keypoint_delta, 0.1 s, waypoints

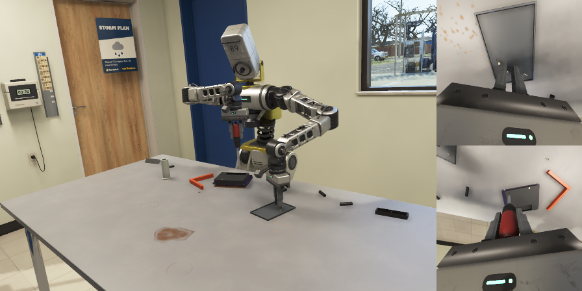R 56 307 1461, 0 100 0, -96 0 29, 30. L 186 520 1194, 0 100 0, -26 0 97, 12. Base. Camera 549, -2 23 97, 100 9 0

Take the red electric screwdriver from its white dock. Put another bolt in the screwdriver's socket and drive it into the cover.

R500499500491500503510500497 L500502500501499500500499500 B499500500
